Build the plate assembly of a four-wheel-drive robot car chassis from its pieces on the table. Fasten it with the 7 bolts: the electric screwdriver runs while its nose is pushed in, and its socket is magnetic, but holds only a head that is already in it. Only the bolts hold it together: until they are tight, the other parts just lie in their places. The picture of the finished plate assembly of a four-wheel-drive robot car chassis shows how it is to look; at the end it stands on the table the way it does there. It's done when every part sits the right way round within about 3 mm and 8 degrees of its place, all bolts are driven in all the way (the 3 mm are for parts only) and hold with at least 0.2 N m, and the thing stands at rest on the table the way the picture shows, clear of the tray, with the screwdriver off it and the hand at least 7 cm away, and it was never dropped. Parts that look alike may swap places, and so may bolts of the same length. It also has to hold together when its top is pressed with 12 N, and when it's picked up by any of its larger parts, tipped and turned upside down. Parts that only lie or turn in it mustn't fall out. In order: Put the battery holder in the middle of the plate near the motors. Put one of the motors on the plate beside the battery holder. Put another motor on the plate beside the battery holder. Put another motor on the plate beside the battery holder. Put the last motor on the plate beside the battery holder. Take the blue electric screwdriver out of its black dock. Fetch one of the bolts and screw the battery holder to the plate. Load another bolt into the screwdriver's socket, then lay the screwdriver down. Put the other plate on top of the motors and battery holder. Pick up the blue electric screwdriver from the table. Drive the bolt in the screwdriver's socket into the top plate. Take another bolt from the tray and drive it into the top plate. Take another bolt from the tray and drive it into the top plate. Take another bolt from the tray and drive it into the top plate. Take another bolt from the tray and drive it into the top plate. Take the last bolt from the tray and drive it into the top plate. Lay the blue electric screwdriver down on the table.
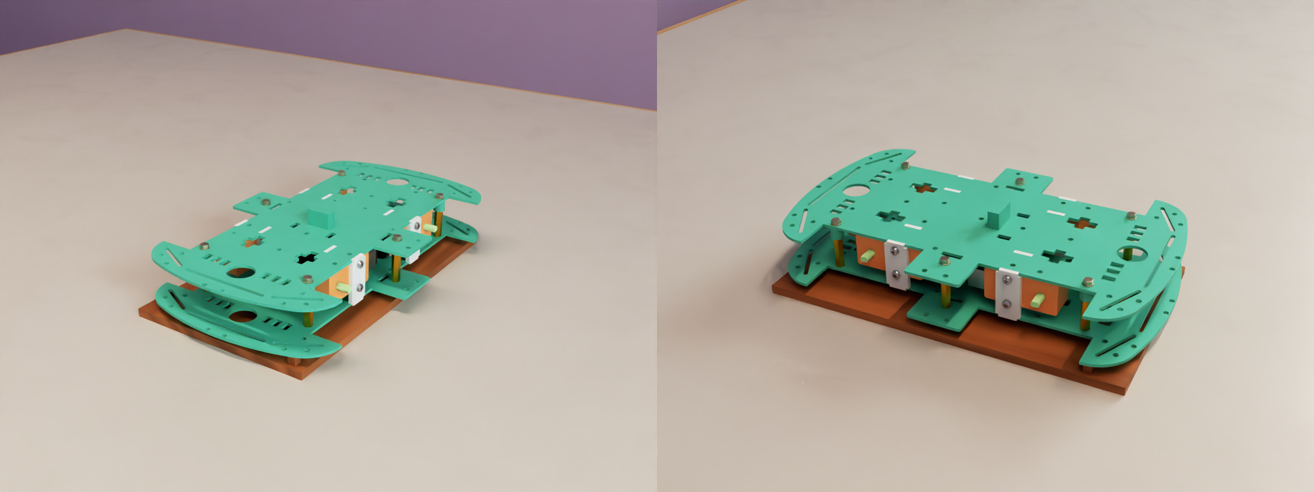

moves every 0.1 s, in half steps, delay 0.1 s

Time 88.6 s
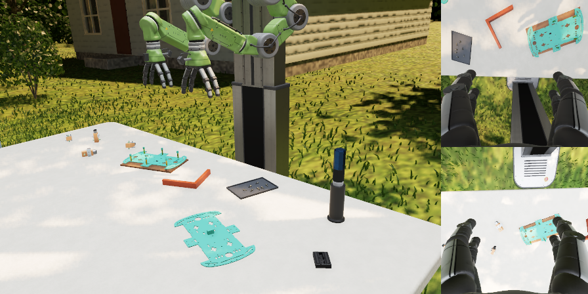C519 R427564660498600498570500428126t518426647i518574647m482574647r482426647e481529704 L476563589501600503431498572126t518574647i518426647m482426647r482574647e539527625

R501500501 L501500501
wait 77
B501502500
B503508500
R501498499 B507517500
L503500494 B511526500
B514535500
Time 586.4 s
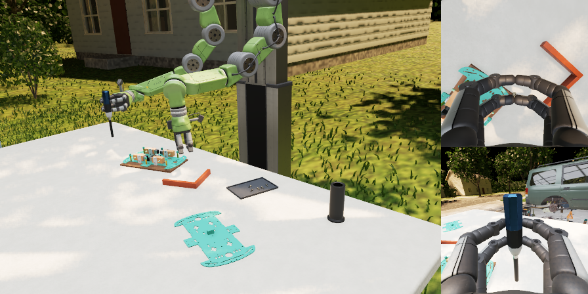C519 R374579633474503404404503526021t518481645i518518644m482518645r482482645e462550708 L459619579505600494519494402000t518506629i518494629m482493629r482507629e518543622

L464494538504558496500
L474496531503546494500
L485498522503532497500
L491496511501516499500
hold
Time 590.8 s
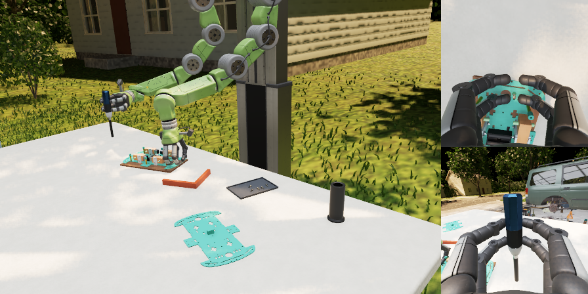C519 R374579633474503404404503526021t518481645i518518644m482518645r482482645e461550708 L450633587507600496470498405011t518514630i518486630m482486630r482514630e509545621

L519496497t500498500i500501500m500501500r500499500
L519498497t500498499i500502499m500502499r500498499
L516500497t500496499i500504498m500505498r500495498
L511502498t500497499i500505498m500505498r500495498
L507504499t500497499i500504498m500504498r500496498
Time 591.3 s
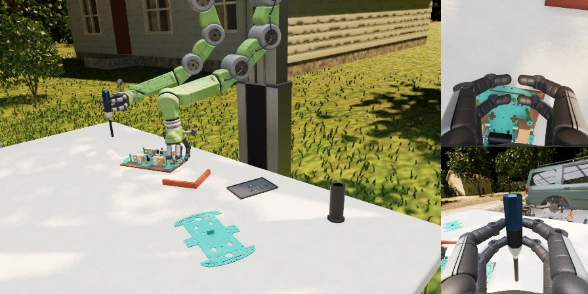C519 R374578633474503404404503526021t518481645i518518644m482518645r482482645e461550708 L454632586507600496470498405007t518511630i518488630m482488630r482512630e512546622

Lt500498499i500503499m500503499r500497499
L501502501t500498499i500503499m500503499
L499500501t500498500r500498500
L499500501t500498500i500502500m500502500r500498500
L497498503t500498500i500502500m500502500r500497500
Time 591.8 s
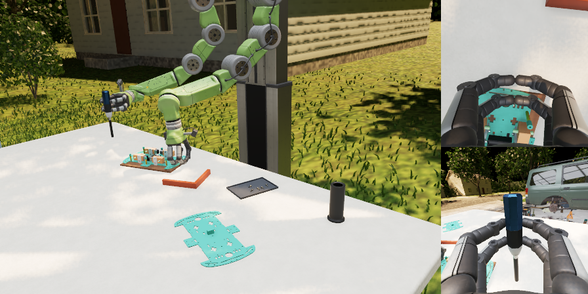C519 R374579633474503404404503526021t518481645i518518644m482518645r482482645e461550708 L454633586507600496470498405000t518508629i518493628m482493628r482507628e512546622

L496498504m500503500
L494498503t500498499i500503499m500503499r500497499
L496498501t500497499
L496498501
L496500504i500503499m500503498r500497498
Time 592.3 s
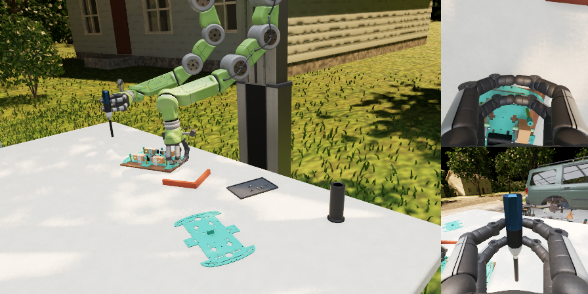C519 R374579633474503404404503526021t518481645i518518644m482518645r482482645e461550708 L452633587507600496470498405000t518506629i518494628m482494629r482507629e511545622

L496498504r500496498
L497498503m500504499
L500494500
L503492500i500504499
L504474499t500499499i500502499m500502499r500498499e508506503
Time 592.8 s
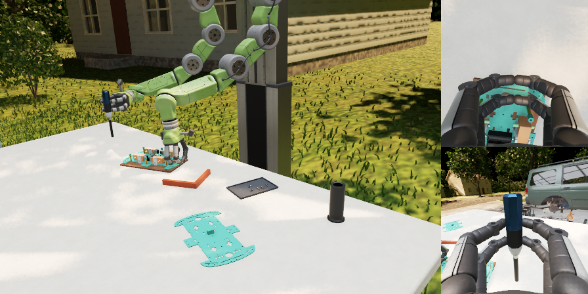C519 R374579633474503404404503526021t518481645i518518644m482518645r482482645e462550708 L451633587507600496470498405000t518506629i518493629m482494629r482506629e510545622

Re496494498 L504456499t500501500i500500501m500499500r500499500
L497454503t500507501i500493501m500493501r500507501e503494503
L484468506t500508501i500492501m500492501r500508501
L484486506
Li500497501
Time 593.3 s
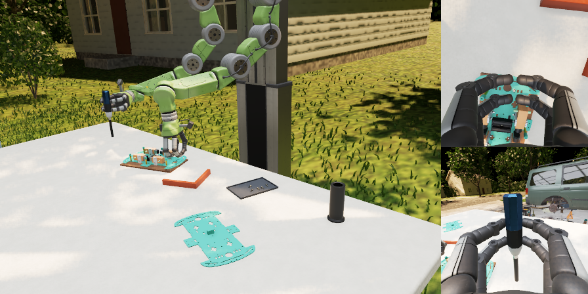C519 R374579633474503404404503526021t518481645i518518644m482518645r482482645e461550708 L450625588507600495470498405008t518512630i518489630m482489630r482511630e511545623

hold
hold
L504498502
hold
hold
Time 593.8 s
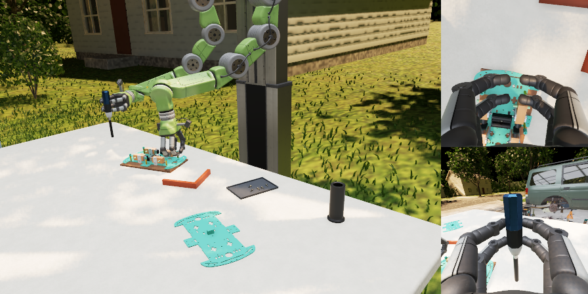C519 R374579633474503404404503526021t518481645i518518644m482518645r482482645e461550708 L449624588507600496470498405013t518515631i518486631m482486631r482515630e510544622

hold
hold
R503498500
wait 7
Rm499465481
Rm499465481
Ri499465481m499465481
Ri499465481m499465481
Ri499465481m499465481
Ri499465481m499465481
Ri499465481m499465481
Ri499465481m499465481
Ri499465481m499465481
Ri499465481m499465481
Ri499465481m499465481
Ri499465481m499465481
Ri499465481m499465481
Ri499465481m499465481
Ri499465481m499465481
Ri499465481m499465481
Ri499465481m499465481
Ri499465481m499465481
Ri499465481m499465481
Ri499465481m499465481
Ri499465481m499465481
Ri499465481m499465481
Ri499465481m499465481
Ri499465481m499465481r499537479
Ri499465481m499465481r499537479
Ri499465481m499465481r499536479
Ri499465481m499465481r499536479
Ri499465481m499465481r499536479
Ri499465481m499465481r499537479
R504498499i499465481m499465481r499537479 L501496501
R515498492501498501500i499465481m499465481r499536479 L503490500
R531498483501494501500i499465481m499465481r499536479 L504480499499498501500
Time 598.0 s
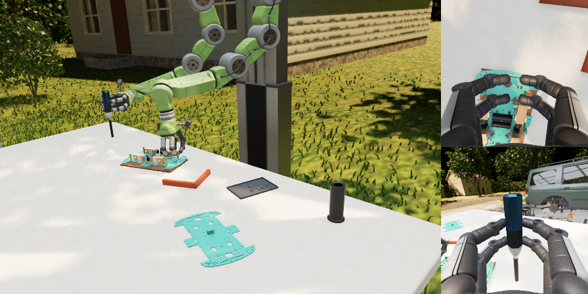C519 R374579633474503404404503526021t518481645i518518644m482518645r482482645e461550708 L449624588507600496470498405013t518515631i518486631m482486631r482515630e510544622

R551500470500488500500i499465481m499465481r499537479 L512468489500494503500
R567502458499484501500i499465481m499465481r499537479 L524458478500490503500
R579504447499482501500i499465481m499465481r499536479e519496497 L537456461501482504500
R583502443500480500500i499465481m499465481r499536479 L549460447501476504500e529496487
R588504445500480500500i499465481m499465481r499537479 L558462436501470504500
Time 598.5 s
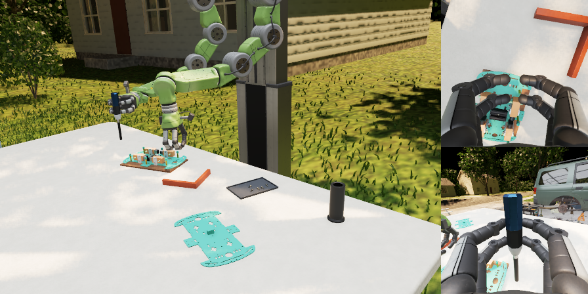C519 R387580625484503401401502516021t518481645i518518644m482518645r482482645e466550708 L452616584505600496477497403013t518515631i518486631m482486631r482515630e514543622

R586508446500480500500i499465481m499465481r499537479 L564466437500468506500
R586506446499478501500i499465481m499465481r499537479 L565462435500468506500
R587508448500478500500i499465481m499465481r499537479 L567466437500468506500
R586506446500480500500i499465481m499465481r499536479 L561468439500470506500
R585504445500480500500i499465481m499465481r499536479 L554472446500474506500
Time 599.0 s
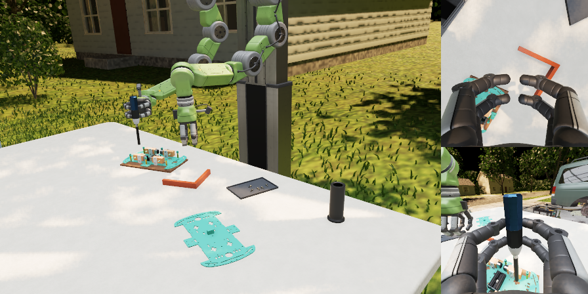C519 R410582610502503400400502498021t518481645i518518644m482518645r482482645e471551707 L468607568500600497504497400013t518515631i518486631m482486631r482515630e523542620

R585504445499478501500i499465481m499465481r499537479 L540476461500480503500
R583504446500478500500i499465481m499465481r499537479 L525482474500488500500
R582506447500480500500i499465481m499465481r499536479 L512490489500494500500
R579510453500482500500i499465481m499465481r499537479
R567516461500484500500i499465481m499465481r499536479
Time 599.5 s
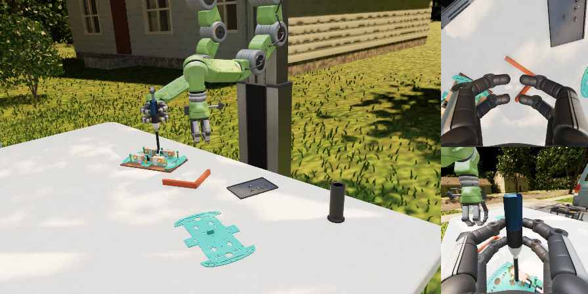C519 R432584596519503402402502481021t518481645i518518644m482518645r482482645e472551706 L477602558498600497520498402013t518515631i518486631m482486631r482515630e526541618

R550522471500488500500i499465481m499465481r499537479
R529528484500492500500i499465481m499465481r499537479
R513532496i499465481m499465481r499536479
R503526500i499465481m499465481r499537479
R501516499i499465481m499465481r499537479
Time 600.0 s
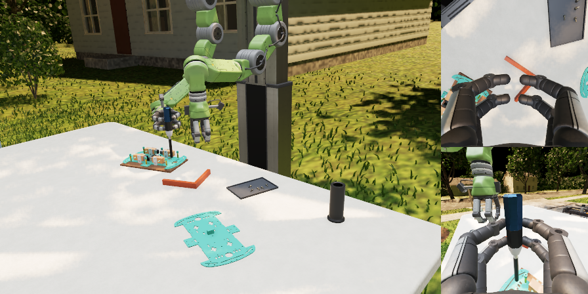C519 R444590589528503404404502472021t518481645i518518644m482518645r482482645e469553701 L477602558497600497520498402013t518515631i518486631m482486631r482515630e527541618

R501506499i499465481m499465481r499537479
Ri499465481m499465481r499536479
Ri499465481m499465481r499536479
Ri499465481m499465481r499537479
Ri499465481m499465481r499537479
Ri499465481m499465481r499537479
Ri499465481m499465481r499537479
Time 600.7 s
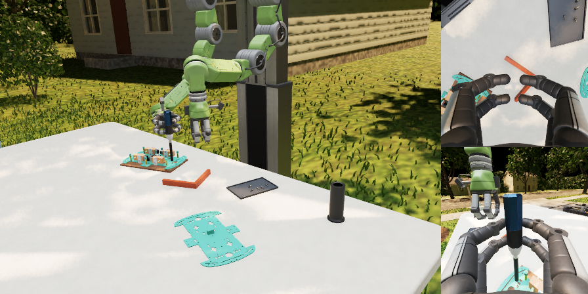C519 R444593589528503404404502472021t518481645i518518644m482518645r482482645e468553700 L477602558498600497520498402013t518515631i518486631m482486631r482515630e527541618

Ri499465481m499465481r499537479
Ri499465481m499465481r499537479
Ri499465481m499465481r499537479
Ri499465481m499465481r499537479
Ri499465481m499465481r499537479
Ri499465481m499465481r499537479
Ri499465481m499465481r499537479
Ri499465481m499465481r499537479
Ri499465481m499465481r499537479
Ri499465481m499465481r499537479
Ri499465481m499465481r499537479
Ri499465481m499465481r499537479
R501500507i499465481m499465481r499537479
R501506513i499465481m499465481r499537479
R501508516i499465481m499465481r499537479
R501506510i499465481m499465481r499537479
R503504503i499465481m499465481r499537479
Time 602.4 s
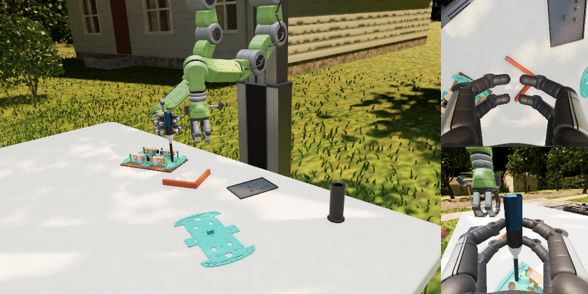C519 R444594591528504404404502472021t518481645i518518644m482518645r482482645e469553701 L477602559497600497520498402013t518515631i518486631m482486631r482515630e527541618

R503504500i499465481m499465481r499537479
R501506501i499465481m499465481r499537479
R501508501i499465481m499465481r499537479
R501510501i499465481m499465481r499537479
R501512501i499465481m499465481r499537479
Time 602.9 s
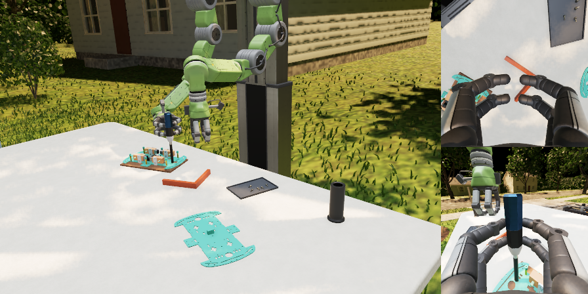C519 R444595591528503404404502472021t518481645i518518644m482518645r482482645e468554700 L477602559497600497520498402013t518515631i518486631m482486631r482515630e527541618

R501512501500500500500i499465481m499465481r499537479 L501500501
R503514503i499465481m499465482r499537479
Ri499465481m499465482r499537479
Ri499465481m499465482r499537479
R503504503i499465481m499464481r499536479
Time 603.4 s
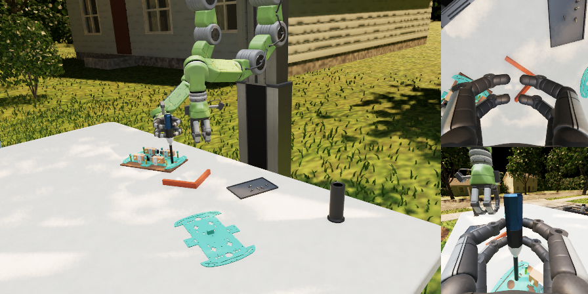C519 R443597590528502404404501472021t518481644i518518645m482519645r482482644e467554699 L477602559497600497520498402013t518515631i518486631m482486631r482515630e527541618

R504500504i499465481m499465481r499537479
R504494504i499465480m499464481r499536479
R504490504i499465480m499464481r499536479
R503486503i499465480m499464481r499536479
R501478501i499465480m499464480r499536479
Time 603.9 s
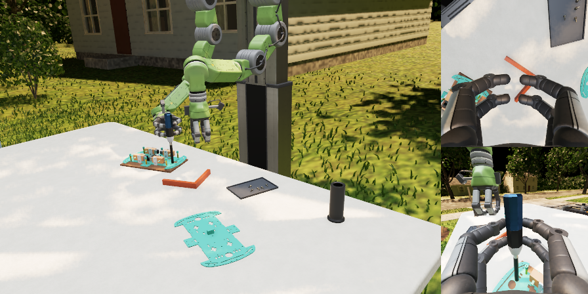C519 R444595591528503404404502472021t518481644i518518645m482519645r482482644e468554700 L477602559498600497520498402013t518515631i518486631m482486631r482515630e527541618

R501478499i499465480m499464480r499536479
R504484496i499465480m499464480r499536479
R503488492i499465480m499464480r499536479
Ri499465480m499464480r499536479
Ri499465480m499464480r499536479
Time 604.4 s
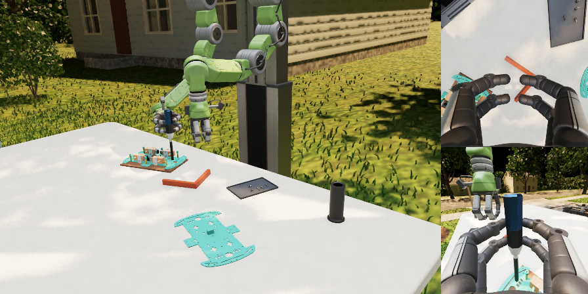C519 R444592589528503404404502472021t518481644i518518645m482519645r482482644e469553701 L477602559497600497520498402013t518515631i518486631m482486631r482515630e527541618

Ri499465480m499464480r499536479
Ri499465480m499464480r499536479 L501498501
Ri499465480m499464480r499536479
Ri499465480m499464480r499536479
Ri499465480m499464480r499536479
Ri499465480m499464480r499536479
Ri499465480m499464480r499536479
Ri499465480m499464480r499536479
Ri499465480m499464480r499536479
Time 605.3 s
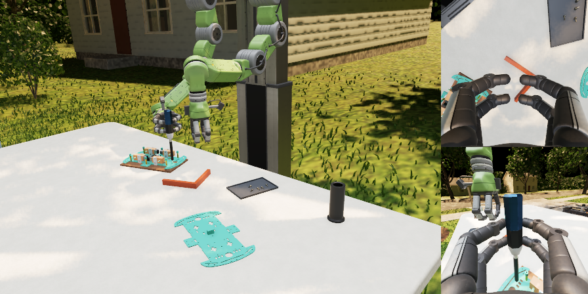C519 R444592589528503404404502472021t518481644i518518645m482519645r482482644e469553701 L477602558498600497520498402013t518515631i518486631m482486631r482515630e527541618

Ri499465480m499464480r499536479
Ri499465480m499464480r499536479
Ri499465480m499464480r499536479
Ri499465480m499464480r499536479
Ri499465480m499464480r499536479
Ri499465480m499464480r499536479
Ri499465480m499464480r499536479
Ri499465480m499464480r499536479
Ri499465480m499464480r499536479
Ri499465480m499464480r499536479
Ri499465480m499464480r499536479
Ri499465480m499464480r499536479
Ri499465480m499464480r499536479
